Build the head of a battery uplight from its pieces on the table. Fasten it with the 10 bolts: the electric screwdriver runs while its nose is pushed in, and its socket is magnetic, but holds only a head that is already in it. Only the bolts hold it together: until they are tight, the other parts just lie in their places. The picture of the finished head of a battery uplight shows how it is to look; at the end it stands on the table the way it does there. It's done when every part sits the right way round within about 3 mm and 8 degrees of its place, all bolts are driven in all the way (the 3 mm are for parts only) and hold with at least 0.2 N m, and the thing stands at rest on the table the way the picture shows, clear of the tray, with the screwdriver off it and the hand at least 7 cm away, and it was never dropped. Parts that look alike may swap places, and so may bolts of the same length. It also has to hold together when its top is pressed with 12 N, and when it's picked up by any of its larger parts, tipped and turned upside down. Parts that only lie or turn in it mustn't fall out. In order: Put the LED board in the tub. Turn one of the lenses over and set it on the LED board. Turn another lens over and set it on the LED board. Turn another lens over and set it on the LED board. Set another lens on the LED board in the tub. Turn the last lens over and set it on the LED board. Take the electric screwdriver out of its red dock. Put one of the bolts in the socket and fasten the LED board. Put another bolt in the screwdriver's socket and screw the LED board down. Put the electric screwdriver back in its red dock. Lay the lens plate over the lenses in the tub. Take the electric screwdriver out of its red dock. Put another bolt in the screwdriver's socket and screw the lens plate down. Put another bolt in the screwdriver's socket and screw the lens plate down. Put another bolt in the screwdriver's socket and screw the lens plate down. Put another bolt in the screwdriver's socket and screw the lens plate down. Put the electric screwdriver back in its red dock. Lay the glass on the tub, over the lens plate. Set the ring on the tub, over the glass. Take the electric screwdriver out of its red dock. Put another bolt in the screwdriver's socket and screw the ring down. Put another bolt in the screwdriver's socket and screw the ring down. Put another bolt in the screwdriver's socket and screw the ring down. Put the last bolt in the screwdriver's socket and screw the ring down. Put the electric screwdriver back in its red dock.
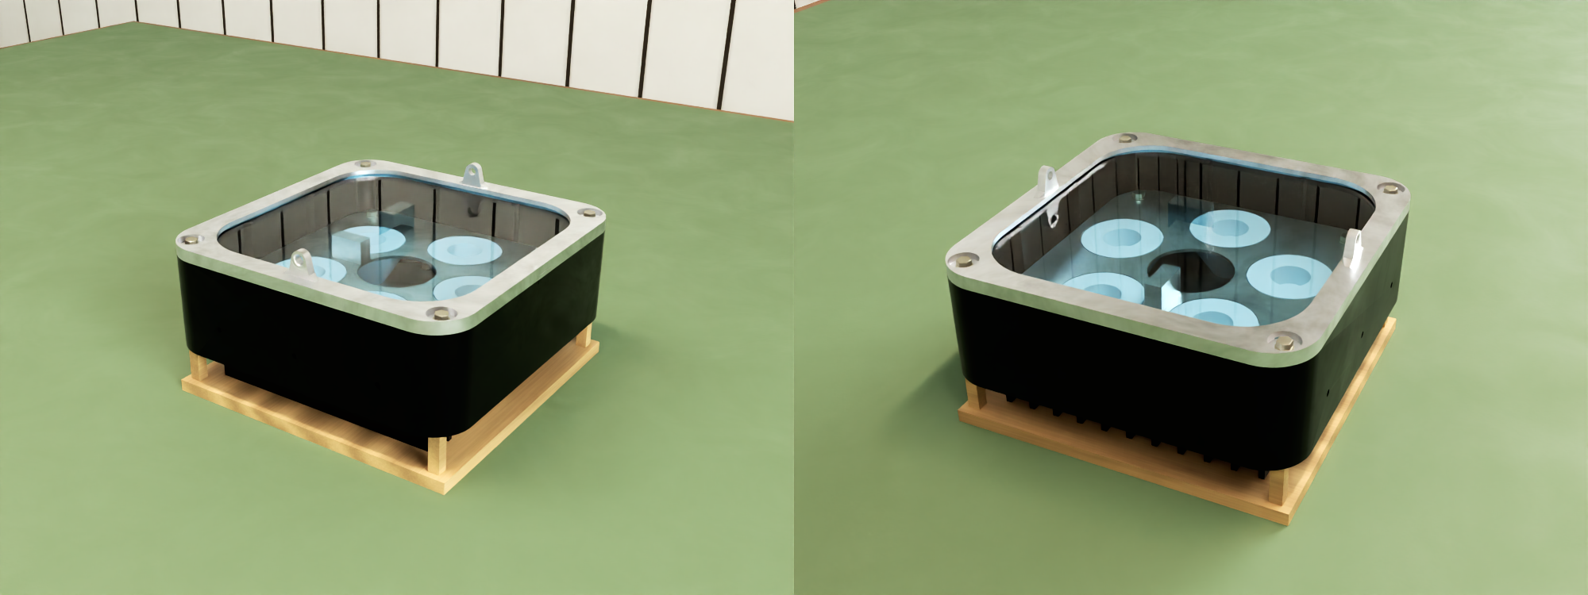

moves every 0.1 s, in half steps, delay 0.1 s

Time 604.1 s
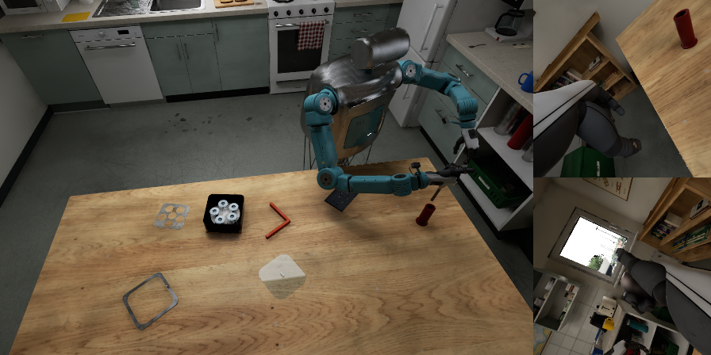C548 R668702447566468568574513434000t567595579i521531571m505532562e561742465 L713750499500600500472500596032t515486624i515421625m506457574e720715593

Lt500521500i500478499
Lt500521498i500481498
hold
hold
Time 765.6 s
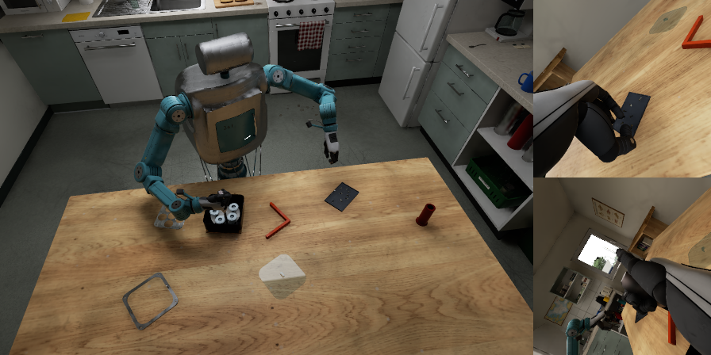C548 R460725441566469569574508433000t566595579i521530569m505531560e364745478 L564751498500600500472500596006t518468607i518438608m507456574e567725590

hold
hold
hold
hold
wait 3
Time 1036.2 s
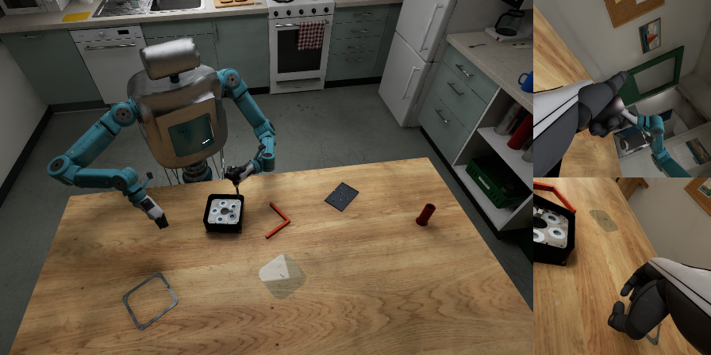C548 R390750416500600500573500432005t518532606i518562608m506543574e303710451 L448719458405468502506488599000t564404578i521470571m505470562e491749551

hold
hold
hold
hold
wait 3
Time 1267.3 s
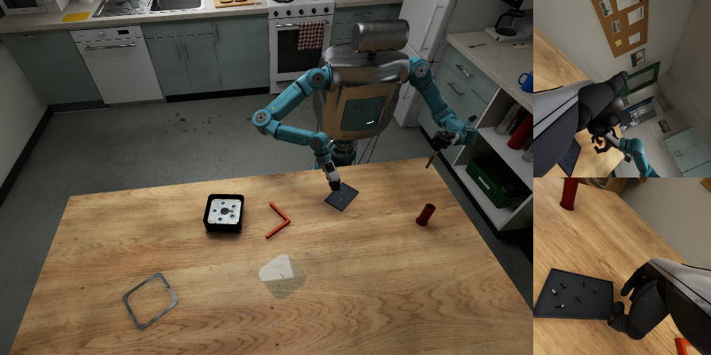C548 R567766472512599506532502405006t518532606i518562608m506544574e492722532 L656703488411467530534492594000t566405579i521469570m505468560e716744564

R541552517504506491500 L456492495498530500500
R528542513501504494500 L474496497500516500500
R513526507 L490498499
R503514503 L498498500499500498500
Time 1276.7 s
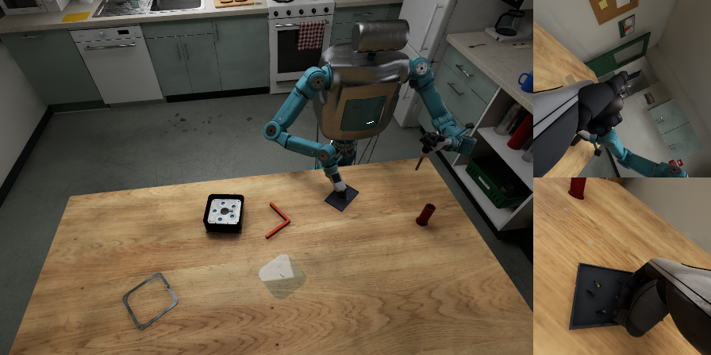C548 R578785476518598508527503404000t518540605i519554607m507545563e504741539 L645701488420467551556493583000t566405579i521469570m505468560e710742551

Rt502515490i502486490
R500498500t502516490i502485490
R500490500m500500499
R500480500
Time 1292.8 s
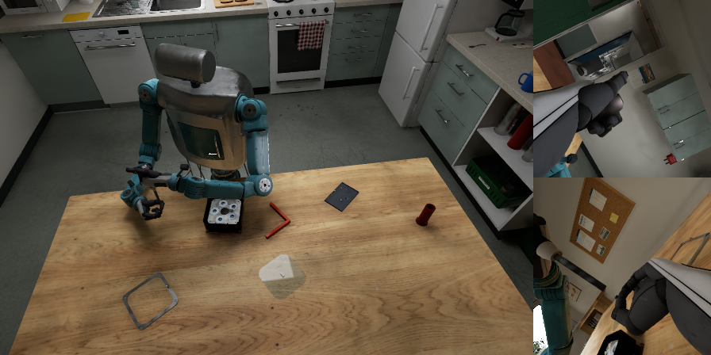C548 R391749435598478502501497400000t518541606i519553607m507545563e349759529 L380694445438467571577493564000t566405579i521469569m505468560e486742456

hold
L498502500
hold
hold
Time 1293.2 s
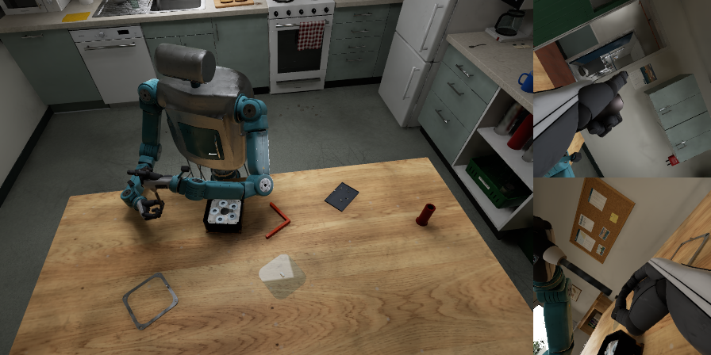C548 R391749435598478502501497400000t518541606i519553607m507545563e349759529 L380696445438467571577493564000t566405579i521469569m505468560e486743457

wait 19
Rt501514492
hold
hold
hold
hold
hold
hold
hold
hold
hold
hold
hold
hold
hold
hold
Ri504483485
hold
hold
hold
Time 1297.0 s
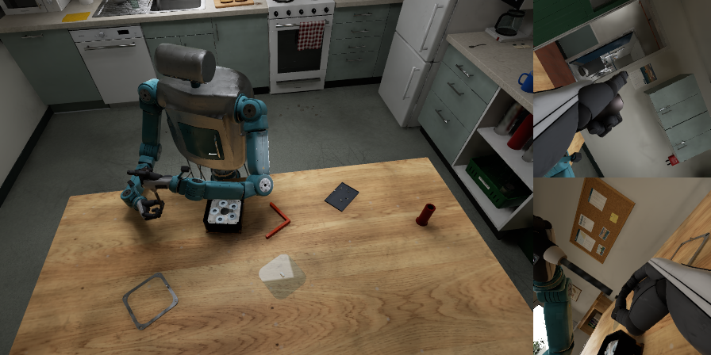C548 R391749435598478502501497400000t518541606i519553608m507545563e349759529 L380696445438467571577493564000t566405579i521469569m505468560e486743457

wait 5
R500498500500500502500
R498494500500500506500
R496490499501500513500
R496488499502500515500
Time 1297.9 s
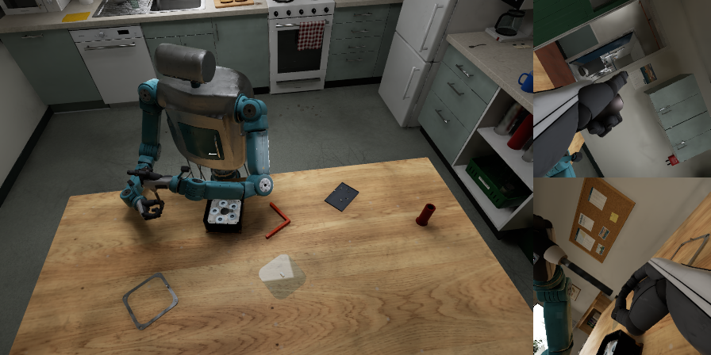C548 R390749434598480502501497400000t518541606i519553608m507545563e348758529 L380696445438467571577493564000t566405579i521469569m505468560e486743457

R498490501503500513500
R500494500
R500496500500498502500
hold
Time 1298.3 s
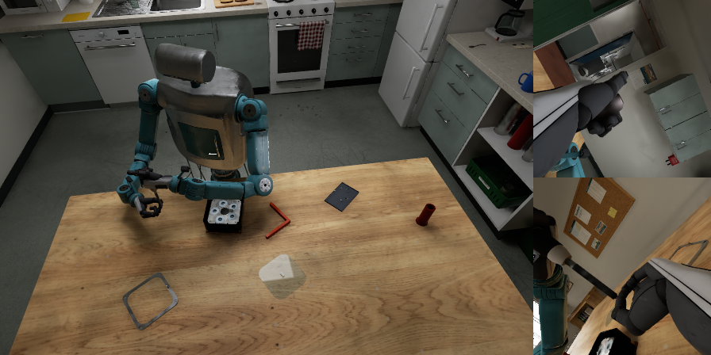C548 R390747434599489501501498400000t518541606i519553608m507545563e344757529 L380696445438468571577493564000t566405579i521469569m505468560e486743457

R502498499
hold
R502500500
R501500502
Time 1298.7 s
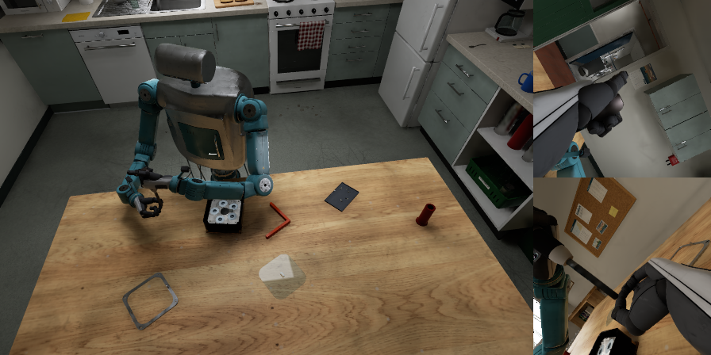C548 R390746434599489502502498400000t518541606i519553608m507545563e344757529 L380696445438468571577493564000t566405579i521469569m505468560e486743457

R499500504
R497500503
R498500501
R498500500
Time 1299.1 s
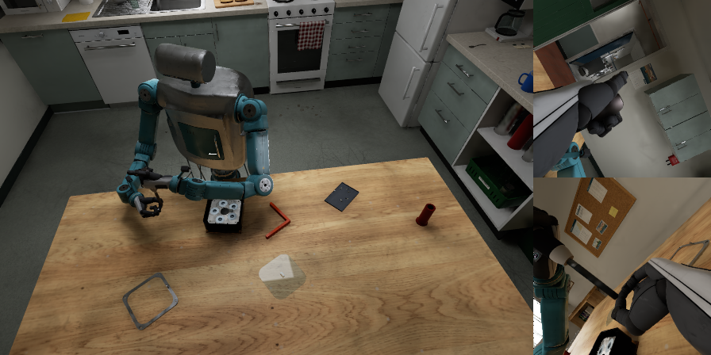C548 R390746435599489502502498400000t518541606i519553608m507545563e344757529 L380696445438468571577493564000t566405579i521469569m505468560e486743457

R499500498
R499500496
R503500497
R504500499
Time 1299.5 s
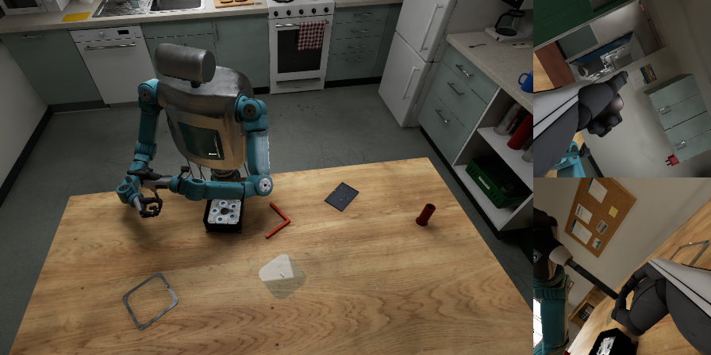C548 R390746434599489502502498400000t518541606i519553608m507545563e344757529 L380696445438467571577493564000t566405579i521469569m505468560e485743458

R504500501
R501500502
hold
R498500501
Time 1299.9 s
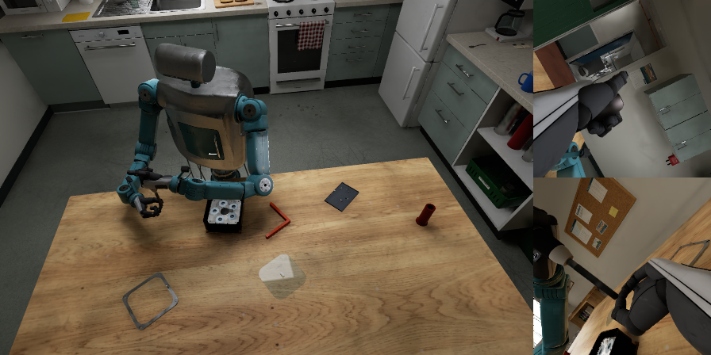C548 R390746434599489502502498400000t518541606i519553608m507545563e344757529 L380696445438468571577493564000t566405579i521469569m505468560e486743457

hold
R498498500
hold
hold
R500498500
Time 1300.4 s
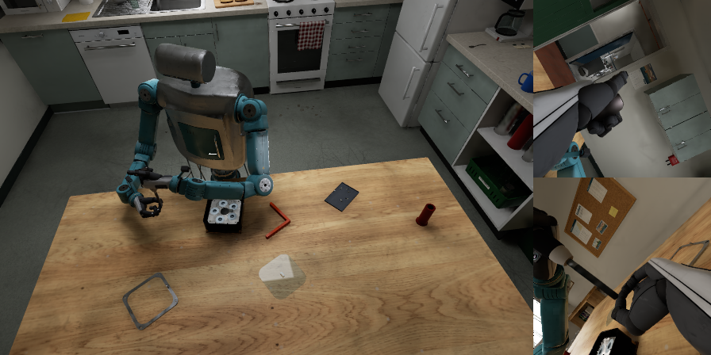C548 R390746434599489502502498400000t518541606i519553608m507545563e344757529 L380696445438468571577493564000t566405579i521469569m505468560e486743457

hold
R502498500
hold
Rt501514493
R500498500
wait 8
Rt501511494i503486489
Rt500504498i501494496
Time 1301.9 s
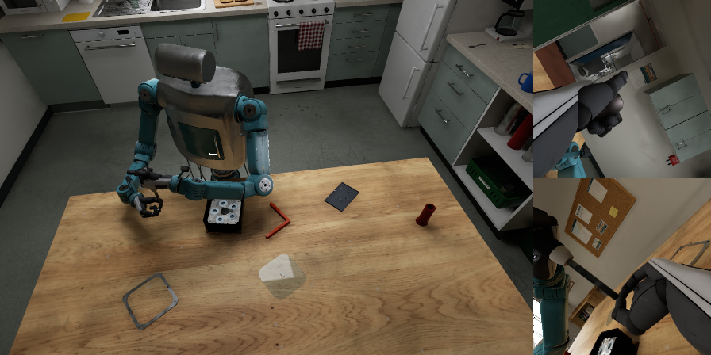C548 R390746434599489502502498400000t518541606i519553608m507545563e344757529 L380696445438468571577493564000t566405579i521469569m505468560e486743457

Rt500499500i500501500
hold
R500500500t500498500i500502500
Rt501497500i500503500
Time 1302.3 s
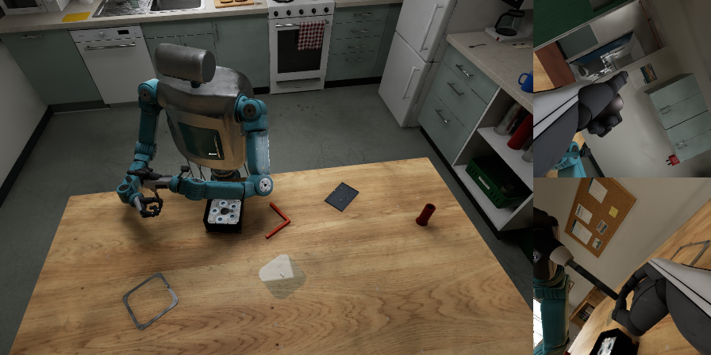C548 R390746434599489502502498400000t517540606i519554608m507545563e344757529 L380696445438468571577493564000t566405579i521469569m505468560e486743457

Rt500493501i499506500m500500501
Rt500493500i499507500m500499505
Rt500495500i499505500m500498507
Rt500498500i500502500m499499507
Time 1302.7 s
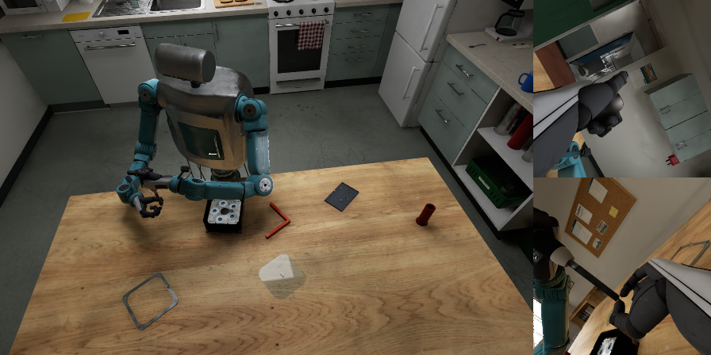C548 R390746434599489502502498400004t518534606i518561608m507544566e344757529 L380696445438468571577493564000t566405579i521469569m505468560e486743457

Rt500499500m499500506
hold
hold
Rm500500501
Rm500500501
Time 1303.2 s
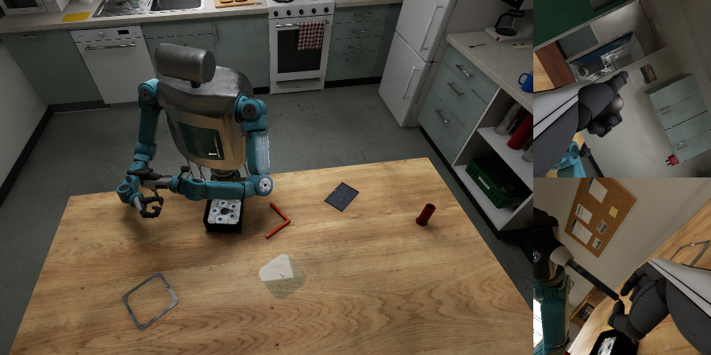C548 R390746434599489502502498400005t518532606i518562608m506543573e344757529 L380696445438467571577493564000t566405579i521469569m505468560e486743457

R500504500
R500508500
R500512500
R500516500
R500514500
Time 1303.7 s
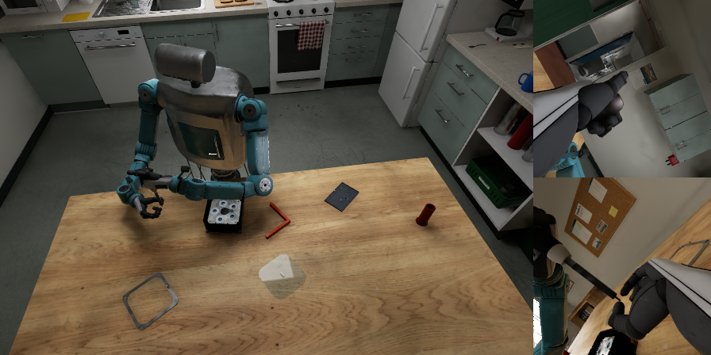C548 R390748434599489502502498400006t518532606i518562608m506543574e345757529 L380696445438467571577493564000t566405579i521469569m505468560e486743457

R500508500
R500504500
R500502500
hold
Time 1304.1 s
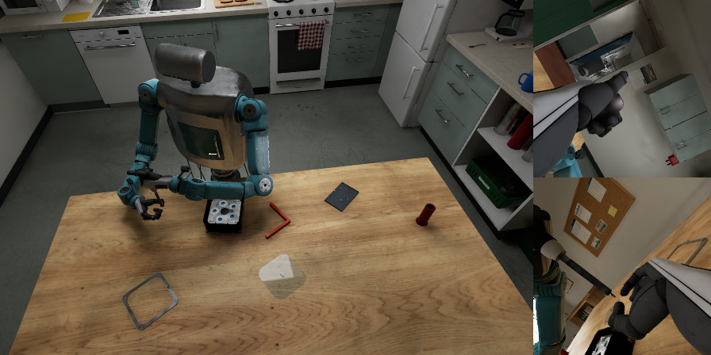C548 R390750434599489502502498400006t518532606i518562608m506543574e345757529 L380696445438467571577493564000t566405579i521469569m505468560e486743457

hold
hold
hold
hold
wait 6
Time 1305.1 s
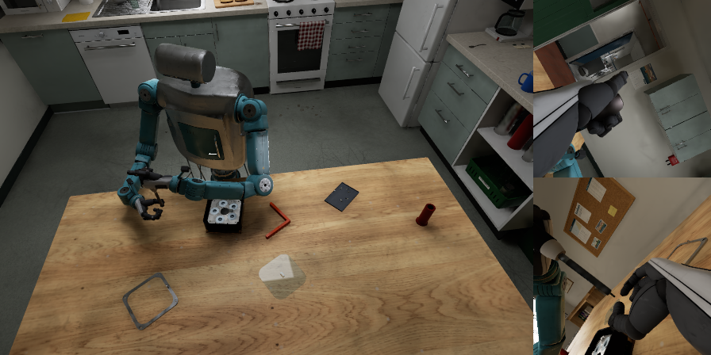C548 R390750434599489502502498400006t518532606i518562608m506543574e345757529 L380696445438467571577493564000t566405579i521469569m505468560e486743457

hold
hold
hold
hold
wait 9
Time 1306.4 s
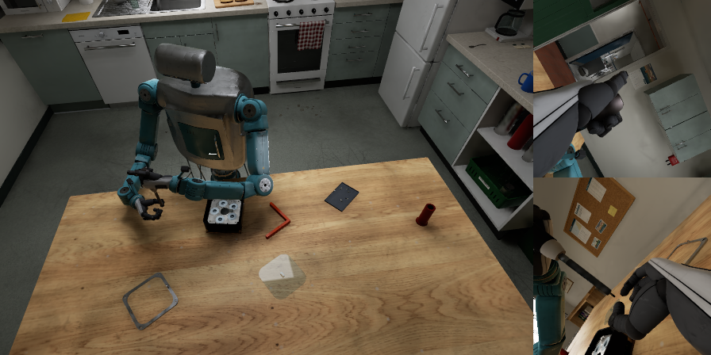C548 R390750434599489502502498400006t518532606i518562608m506543574e345757529 L380696445438467571577493564000t566405579i521469569m505468560e486743457

hold
hold
hold
hold
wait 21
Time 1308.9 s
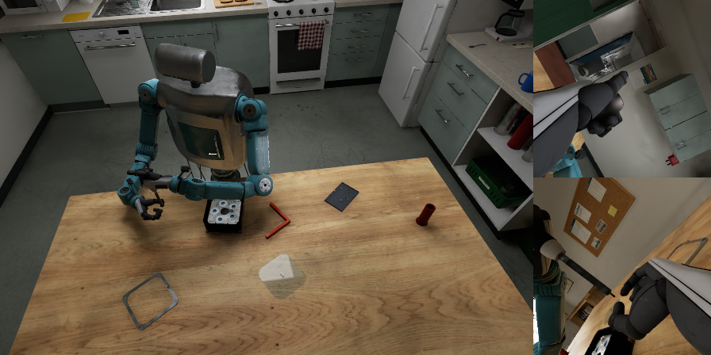C548 R390750434599489502502498400006t518532606i518562608m506543574e345757529 L380696445438467571577493564000t566405579i521469569m505468560e486743457

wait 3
R500502500 L502496500
R500504500 L501486502
R500508500 L500476502
R498514501500500502500 L498468501
R491514504500502506500 L500470500
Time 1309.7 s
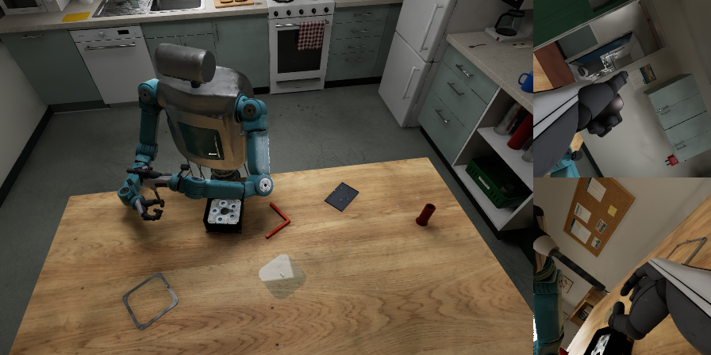C548 R390751434599489502502498400006t518532606i518562608m506543574e346757529 L380693445438467571577493564000t566405579i521469569m505468560e486742456

R473508508499502518500 L500478500
R455502515500502533500 L500488500
R438494523501502546500e414470528
R429488529499504551500
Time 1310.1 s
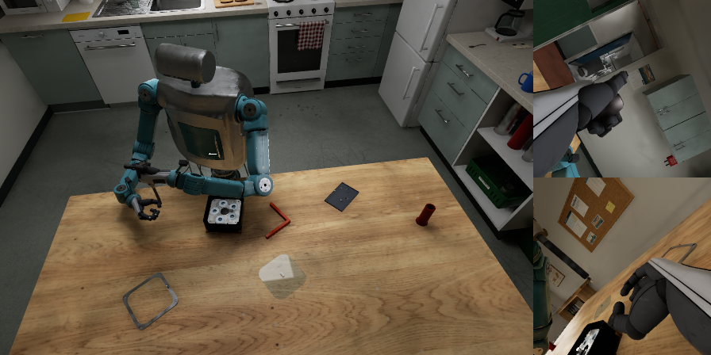C548 R385753436600503501501498400006t518532606i518562608m506543574e339756531 L380688445438468571577493564000t566405579i521469569m505468560e486739454

R424484530498504555500
R426484531500504556500
R426488531502502556500
R424490530502502556500
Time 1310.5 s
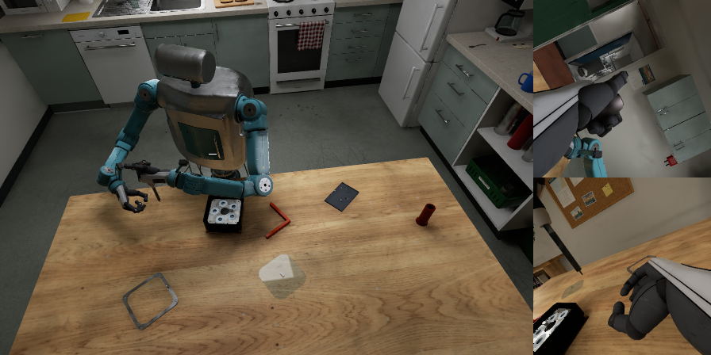C548 R368752443591542498498498400006t518532606i518562608m506543574e320746538 L380688445438468571577493564000t566405579i521469569m505468560e486739453

R424492530502504556500
R429490529502504556500
R429490529502502556500
R429490529502502556500
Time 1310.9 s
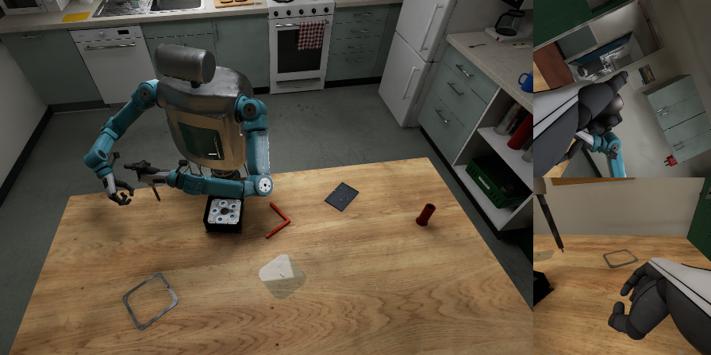C548 R351751449565576497496499400006t518532606i518562608m506543574e307733544 L380688445438467571577493564000t566405579i521469569m505468560e486739453

R429492529503502554500
R430494530505502555500
R433494528505504555500
R442494524502502548500
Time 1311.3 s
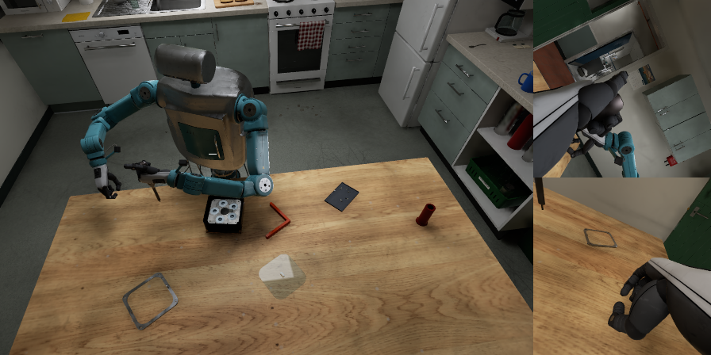C548 R334750456528596498494500400006t518532606i518562608m506543574e300722548 L380688445438467571577493564000t566405579i521469569m505468560e486740453

R460496519504500534500
R477498511503502521500
R491500504
R498500501
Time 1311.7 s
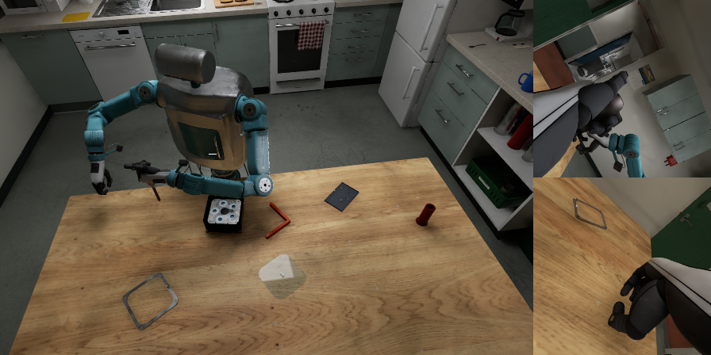C548 R324749460501600500493500400006t518532606i518562608m506543574e298717550 L380688445438467571577493564000t566405579i521469569m505468560e486739453

hold
hold
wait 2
B499498505
B497494514
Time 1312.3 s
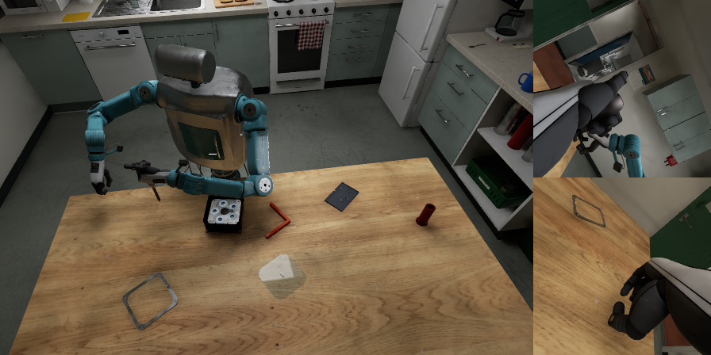C548 R323749460500600500492500400006t518532606i518562608m506543574e298717550 L380688445438467571577493564000t566405579i521469569m505468560e486739453

B495490524
B493485533
B492481543
B490477552
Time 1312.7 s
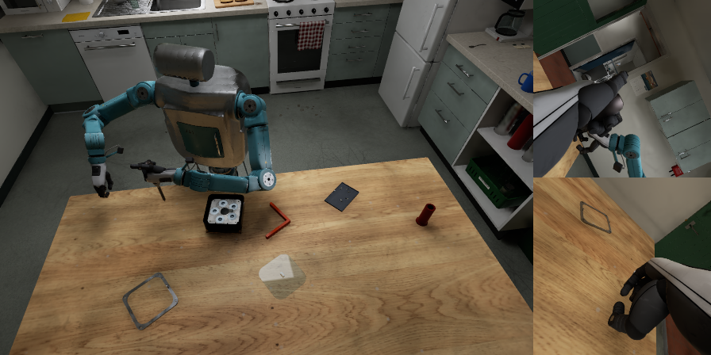C548 R327749455500600500501500400006t518532606i518562608m506543574e295717544 L385688445432467566571493570000t566405579i521469569m505468560e489739461

B489474559
B488471565
B487469570
B486468573
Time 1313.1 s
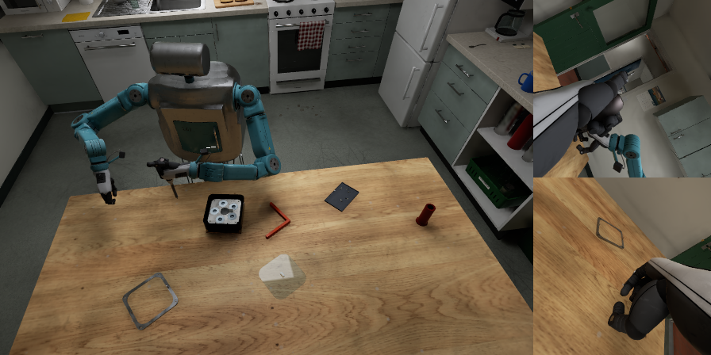C548 R337749446500600500520500402006t518532606i518562608m506543574e289717527 L395688446421468551556493582000t566405579i521469569m505468560e494739480

B486467576
B486466577
B486466576
B486467575
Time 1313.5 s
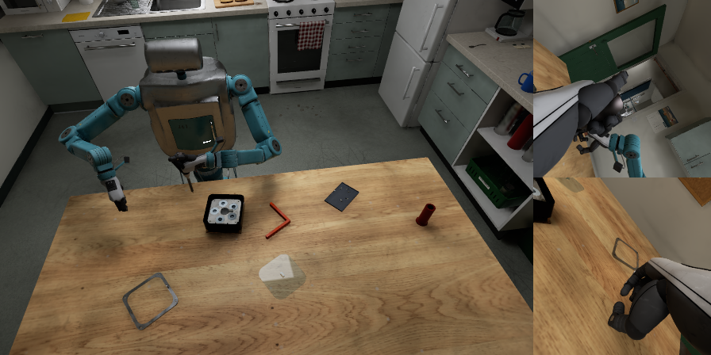C548 R351749436500600500543500410006t518532606i518562608m506543574e285717505 L408688451411468531535493593000t566405579i521469569m505468560e496739507

B487468572
B488470567
B489473561
B490476554
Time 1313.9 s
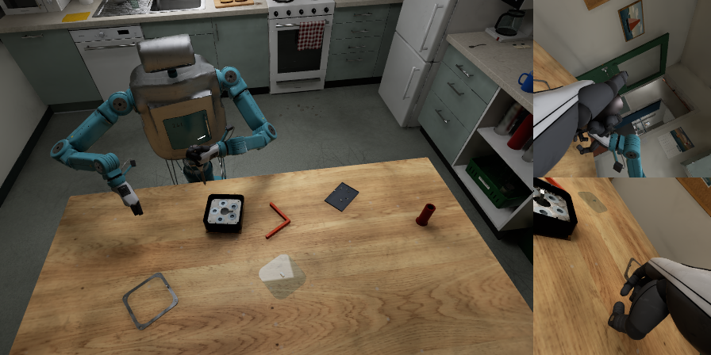C548 R366750431500600500561500421006t518532606i518562608m506543574e286717483 L418688458406468511514493599000t566405579i521469569m505468560e491739533

B491480546
B492484538
B494488528
B497492518
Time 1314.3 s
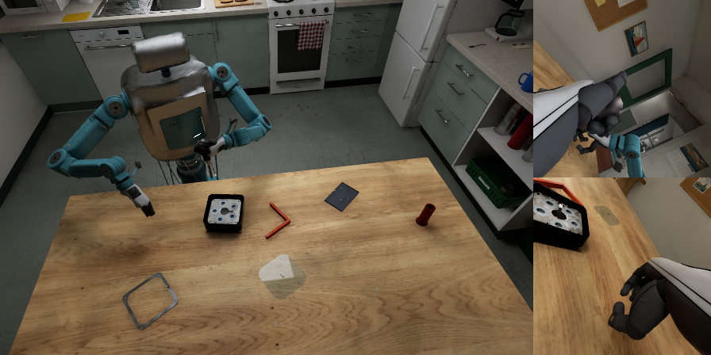C548 R375749430500600500571500430006t518532606i518562608m506543574e290717469 L423688463405468498500493600000t566405579i521469569m505468560e485739548

B499497508
hold
hold
hold
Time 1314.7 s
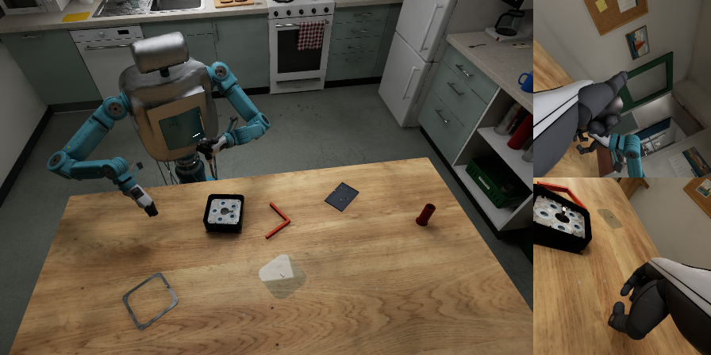C548 R377749429500600500573500432006t518532606i518562608m506543574e291717466 L424688464406467496498493600000t566405579i521469569m505468560e484739552

hold
hold
hold
hold
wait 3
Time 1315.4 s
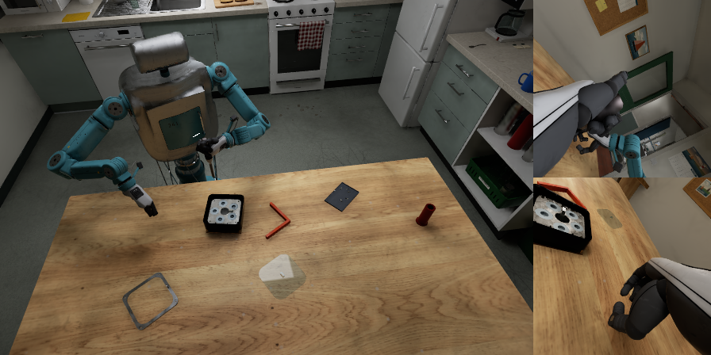C548 R377750429500600500573500432006t518532606i518562608m506543574e291717466 L424688464406467496498493600000t566405579i521469569m505468560e484739552

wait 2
L500500500
L499508498
L497518495500502500500
L491538494500506500500
